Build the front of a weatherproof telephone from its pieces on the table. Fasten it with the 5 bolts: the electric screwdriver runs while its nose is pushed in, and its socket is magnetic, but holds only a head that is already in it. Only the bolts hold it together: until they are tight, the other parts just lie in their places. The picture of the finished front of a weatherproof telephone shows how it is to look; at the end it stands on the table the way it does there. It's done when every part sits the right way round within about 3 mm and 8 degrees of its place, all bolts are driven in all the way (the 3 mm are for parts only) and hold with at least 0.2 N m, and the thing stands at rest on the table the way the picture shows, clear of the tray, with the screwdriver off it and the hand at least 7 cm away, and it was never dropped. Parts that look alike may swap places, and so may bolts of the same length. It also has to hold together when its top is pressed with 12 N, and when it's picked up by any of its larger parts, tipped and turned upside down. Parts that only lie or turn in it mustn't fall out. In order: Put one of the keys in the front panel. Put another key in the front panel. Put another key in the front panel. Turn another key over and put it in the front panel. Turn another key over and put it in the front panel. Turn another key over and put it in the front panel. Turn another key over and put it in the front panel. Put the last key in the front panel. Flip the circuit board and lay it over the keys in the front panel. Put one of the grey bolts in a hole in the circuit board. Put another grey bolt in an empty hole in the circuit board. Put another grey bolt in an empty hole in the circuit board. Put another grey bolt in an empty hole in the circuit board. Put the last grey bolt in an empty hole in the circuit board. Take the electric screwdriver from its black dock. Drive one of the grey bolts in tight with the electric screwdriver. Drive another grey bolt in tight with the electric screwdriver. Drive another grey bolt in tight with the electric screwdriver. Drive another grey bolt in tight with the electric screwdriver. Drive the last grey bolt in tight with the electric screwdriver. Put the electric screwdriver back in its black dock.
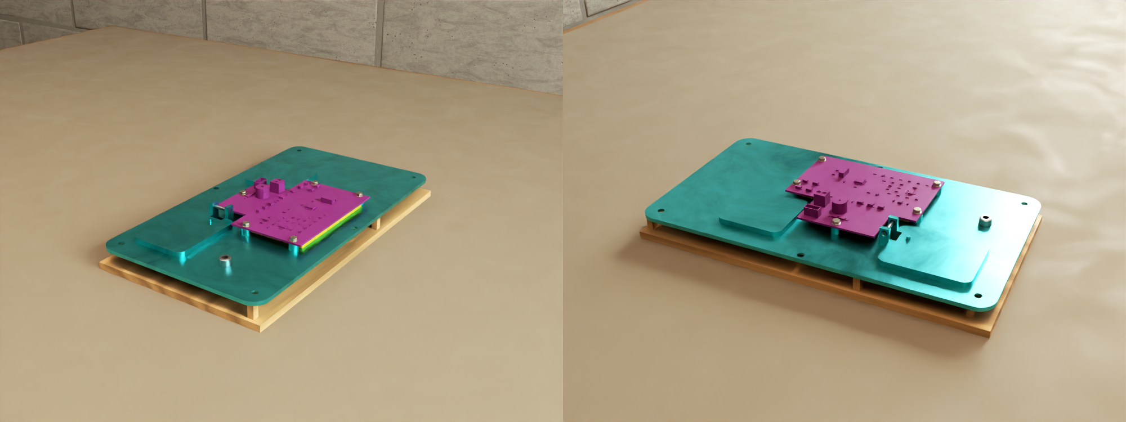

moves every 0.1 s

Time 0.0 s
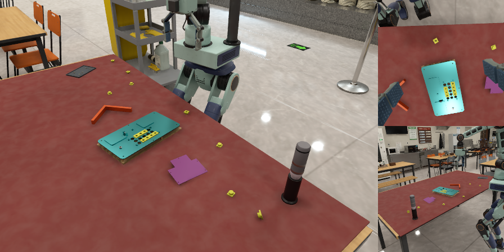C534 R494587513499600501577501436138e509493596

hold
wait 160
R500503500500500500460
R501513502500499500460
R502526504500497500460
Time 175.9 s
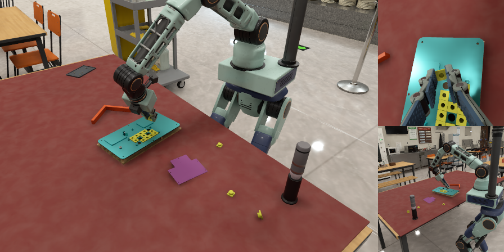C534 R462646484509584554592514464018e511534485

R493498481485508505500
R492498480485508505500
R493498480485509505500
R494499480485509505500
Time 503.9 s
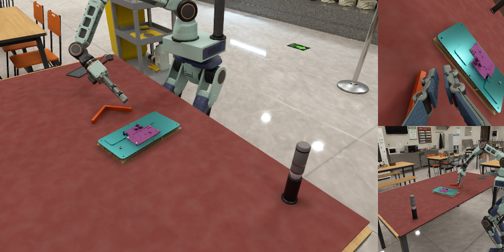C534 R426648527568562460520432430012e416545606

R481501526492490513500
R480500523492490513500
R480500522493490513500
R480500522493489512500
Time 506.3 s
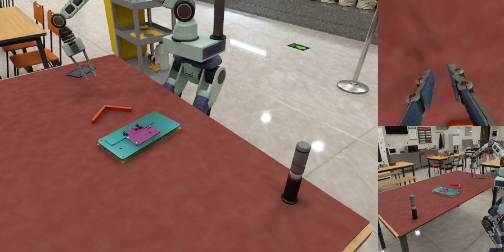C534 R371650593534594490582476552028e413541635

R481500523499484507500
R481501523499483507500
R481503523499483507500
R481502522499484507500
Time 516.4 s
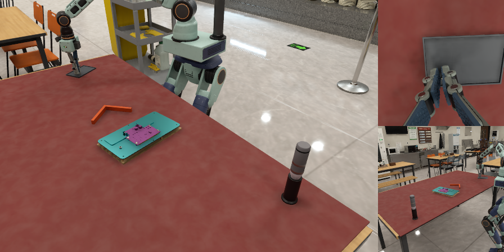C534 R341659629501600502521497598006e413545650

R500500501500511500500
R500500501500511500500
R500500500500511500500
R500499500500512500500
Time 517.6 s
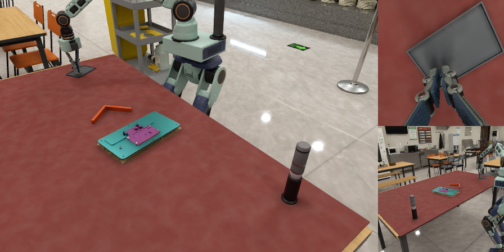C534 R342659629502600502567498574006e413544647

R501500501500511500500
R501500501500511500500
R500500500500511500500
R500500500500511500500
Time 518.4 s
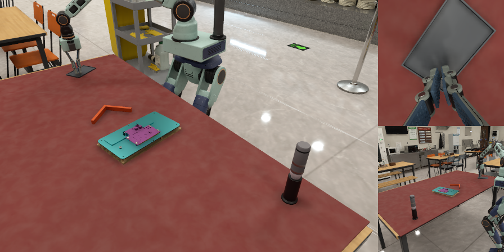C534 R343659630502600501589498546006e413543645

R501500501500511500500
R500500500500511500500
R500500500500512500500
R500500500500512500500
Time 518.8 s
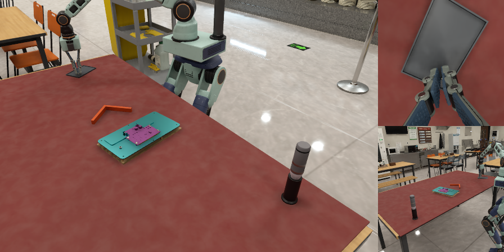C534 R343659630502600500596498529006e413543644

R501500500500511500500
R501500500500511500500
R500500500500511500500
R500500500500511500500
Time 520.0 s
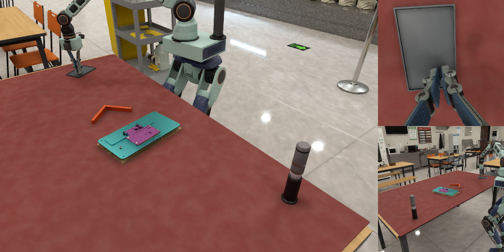C534 R344659630502600499597498477006e413541641

R501500501500511499500
R501500501500511499500
R500500500500511500500
R500499500500512500500
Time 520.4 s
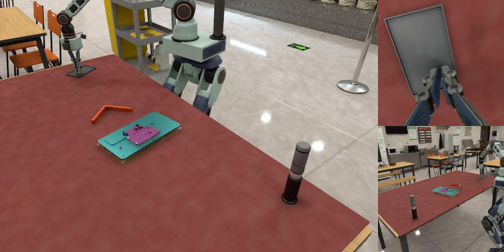C534 R344659630502600499592497461006e413541640

R501499500500512500500
R501500501500511500500
R500500500500511500500
R500500500500511500500
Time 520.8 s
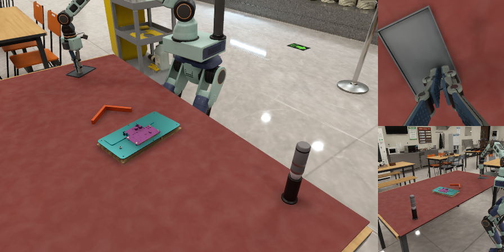C534 R344659630502600498583497445006e414540639

R500500501501511500500
R500500501500512500500
R500500500500511500500
R500500500500510500500
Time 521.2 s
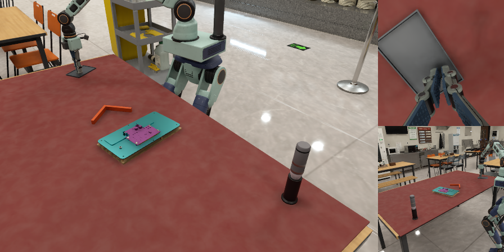C534 R344659630502600498573498431006e414540637

R500502499500507500500
R501505500
R501505500500501500500
R500503500500501500514
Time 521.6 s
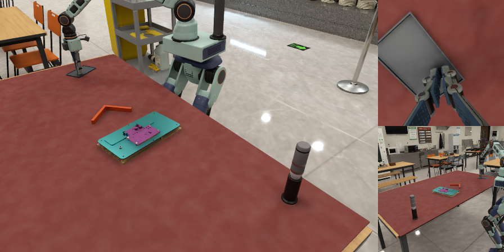C534 R345661630502600498568497427006e413540637

R500502500500500500505
R500501500
R500492500
R500481500
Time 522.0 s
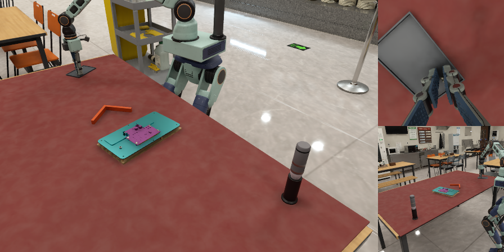C534 R345660630502600498568497427011e414540637

R500479500498504499500
R500485499496508496500
R498492500494511494500
R498498501494512493500
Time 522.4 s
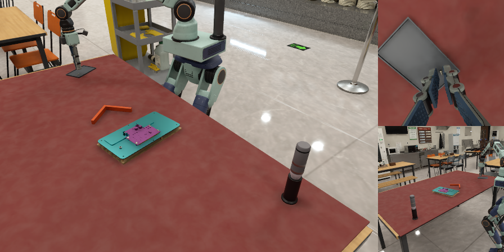C534 R344653629506600493560491420011e414539639

R499501502494513493500
R499501501493513494500
R499501501493513494500
R499501502493513494500
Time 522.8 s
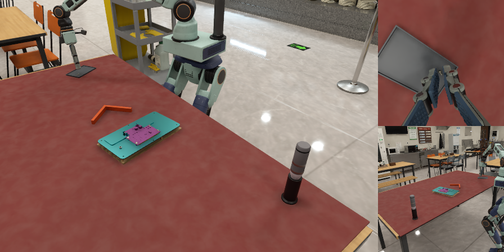C534 R344653630513597481541477412011e411546644

R498501501494512494500
R499501501494512494500
R499501500493512494500
R499501501493513494500
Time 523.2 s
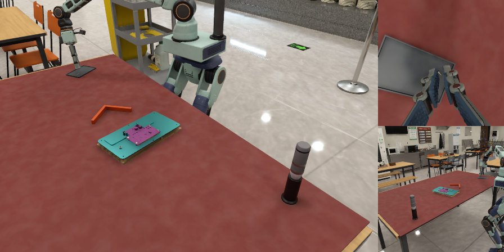C534 R343653630518593469521465409011e410552648

R499502502494513494500
R499502502494512494500
R499502502493512494500
R499501502493513494500
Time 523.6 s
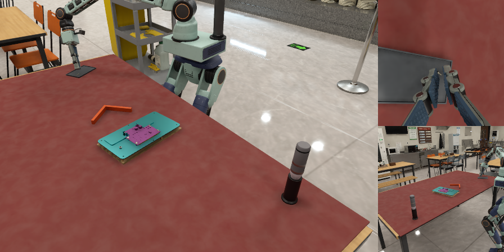C534 R342654631519588457500456410011e409559653

R500501502494513494500
R500501501494512495500
R500501501495509496500
R500500500
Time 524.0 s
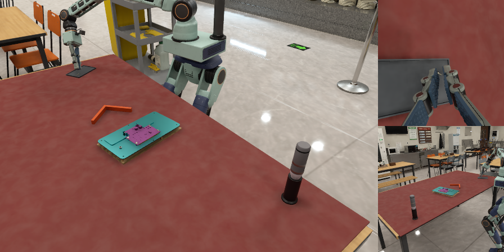C534 R342654632517582446481449416011e409562658

hold
hold
hold
hold
R500500500499502499500
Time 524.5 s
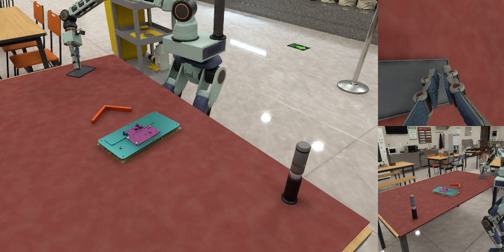C534 R342654631517582446480449416011e409562658

R500500501497507497500
R500501501495511495517
R500501501494512494500
R500501500493513494500
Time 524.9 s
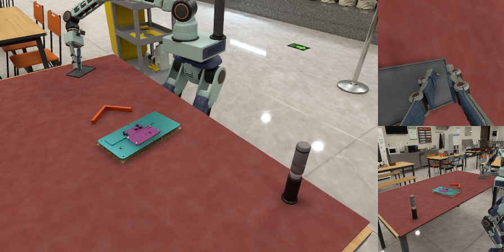C534 R342654632515577438465445424028e410564661

R500501500493513494500
R501501500493512494500
R501502501494512494500
R501502501494513494500
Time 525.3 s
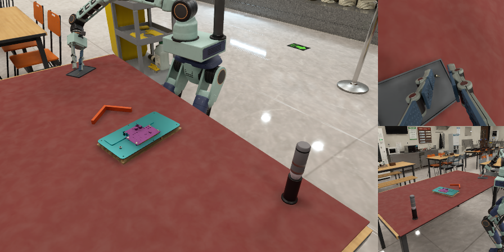C534 R342655632509569428447443438028e411565666

R500501501493513494500
R500501500493512494500
R501502500494512494500
R501502500494513494500
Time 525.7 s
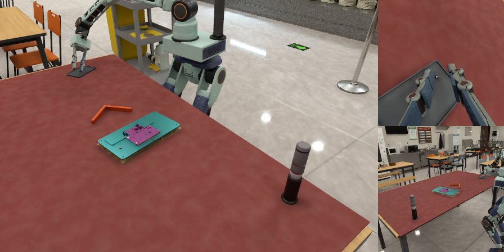C534 R342655632500561421431443455028e413564671

R500501501494513494500
R500501500494512494500
R501501500493512494500
R501500500493513494500
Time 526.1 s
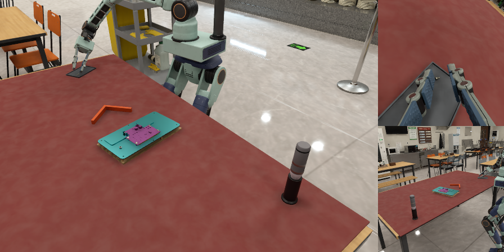C534 R342656632490554416419447475028e416563676

R501500500494513494500e509496514
R501500500494512494500
R502501500494512494500
R501501500494512494500
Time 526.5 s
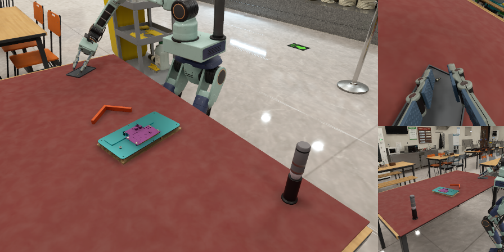C534 R342656633478548415412453497028e420562682

R501501500493513494500
R501501500493513494500
R501501499494512494500
R501501499494512494500
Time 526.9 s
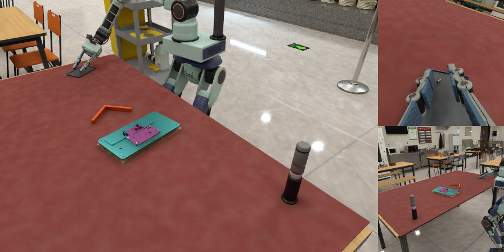C534 R343657632466542416409463518028e423561686

R501501499494513494500
R501501499494512494500
R501500498494512494500
R501501499494513494500
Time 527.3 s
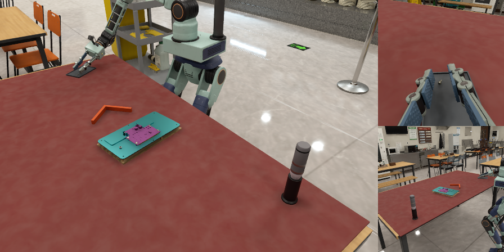C534 R343657632454538420412474539028e426559690

R501501499493512494500
R501501499493512494500
R500500499494513494500
R501500499494512494500
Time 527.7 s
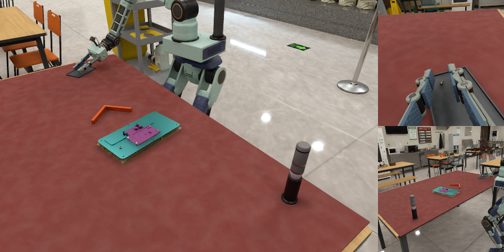C534 R343657632442535427419486557028e430560695

R501500499494512494500
R501501499494511495500
R501500499495509496500
R501500499497506497500
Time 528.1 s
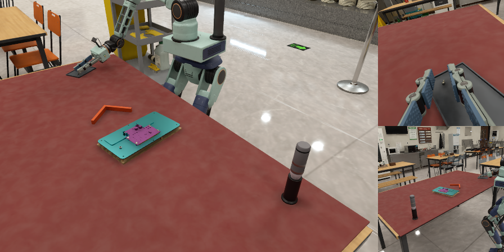C534 R344658631433534434429498571028e434561698

hold
hold
R500500500500500500500
hold
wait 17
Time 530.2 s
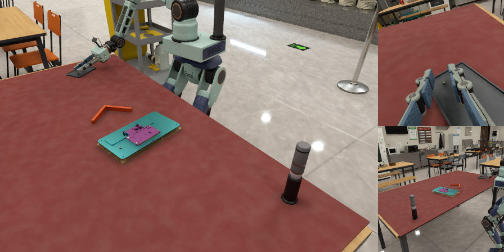C534 R344658631432534435431500572028e434561698

R500500500500500500485
hold
R499502499500501500500
R499502499500502500500
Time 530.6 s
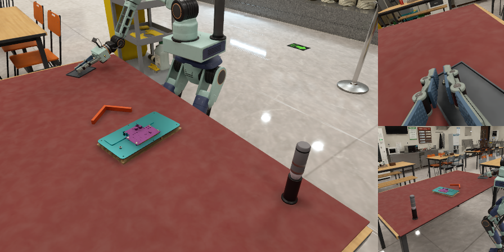C534 R344658631431534436432500573013e434561698

R500502499500502500500
R500502500500502500500
R500503500500502500500
R500503500500502500500
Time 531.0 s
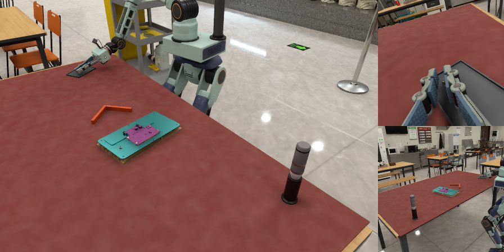C534 R344659631429534438434500575013e434562699

R500503500500502500500
R500504500
R500505500
R500505500
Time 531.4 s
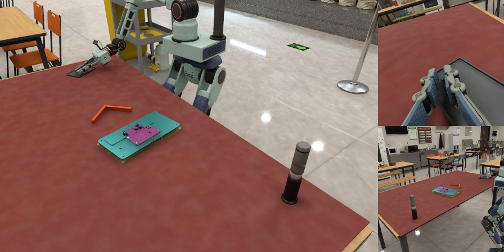C534 R344661631429534439435500576013e434564699

R500504499
R500504499e501505502
R499505500
R500500500
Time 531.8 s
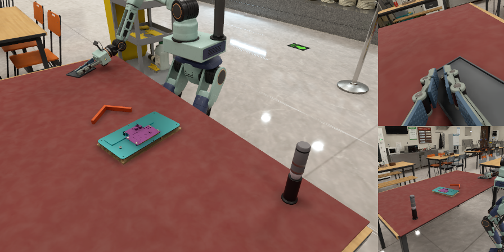C534 R344662631428533439435500576013e434566700

hold
hold
hold
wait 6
R500500500500500500487
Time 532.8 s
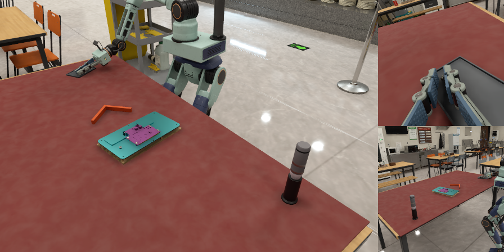C534 R344662631429534439435500576013e434565700

hold
hold
hold
hold
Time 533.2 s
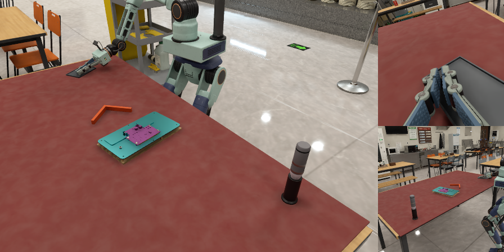C534 R344662631429534439435500576006e434565700

hold
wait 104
R500499500
R500489500
R500478500
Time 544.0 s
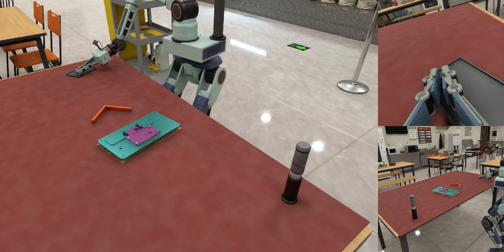C534 R344660631428534439435500576006e434563699

R500475500
R498478500
R498486499
hold
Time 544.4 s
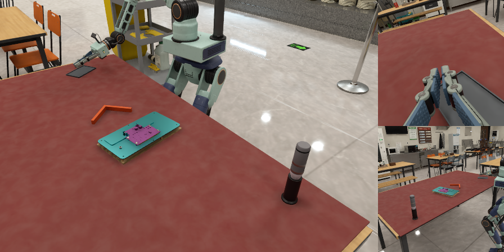C534 R343651631429534439435500576006e436555698

hold
hold
hold
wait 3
B501502500
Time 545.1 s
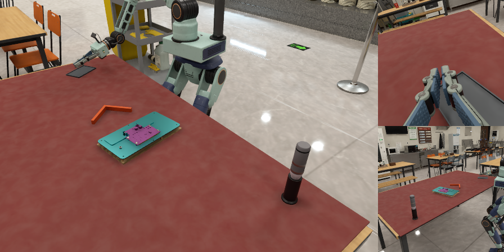C534 R343651631429534439435500576006e436555698

B501505500
B501508500
B502510500
B503511500
